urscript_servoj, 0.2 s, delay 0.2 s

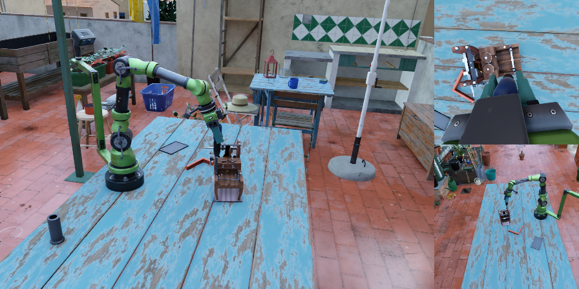R joints 27 2 -21 104 -9 63 -38, 298 -298 268, 32 -20 -93, -52 -85 0, 39. Camera -461 -1364 811, 53 75 -40, 83 -56 4
servoj([0.4737, 0.0272, -0.3720, 1.8132, -0.1525, 1.0944, -0.6578])
rq_move(150)

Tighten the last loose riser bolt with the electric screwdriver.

servoj([0.4759, 0.0338, -0.3732, 1.8292, -0.1359, 1.0726, -0.6607])
rq_move(254)
